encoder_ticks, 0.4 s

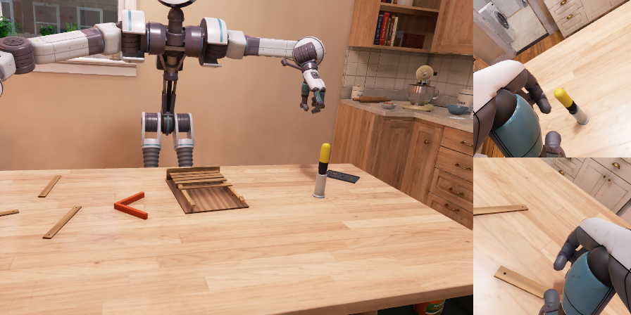R joints 87 63 -88 55 128 -42 -48, 768 -642 55, -4 12 -99, 94 34 0, 19, tips 24 31 133, 25 86 135, 8 54 93. L joints 78 90 -59 123 63 -60 47, 597 477 305, 1 0 -100, -99 -12 -1, 18, tips 24 -31 134, 25 -85 136, 8 -55 93. Torso joints 494. Base. Camera 1924 -261 539, -91 30 -29, 29 95 8
3033,2770,1046,2669,3501,1570,1501,19,24,31,133,25,86,135,8,54,93,2933,3075,1378,3443,2761,1362,2579,18,24,-31,134,25,-85,136,8,-55,93,494,0,0,2048

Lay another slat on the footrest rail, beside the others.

2978,2718,1086,2581,3531,1567,1434,19,24,31,133,25,86,135,8,54,93,2933,3076,1378,3444,2762,1363,2579,18,24,-31,134,26,-85,136,8,-55,93,494,0,0,2048
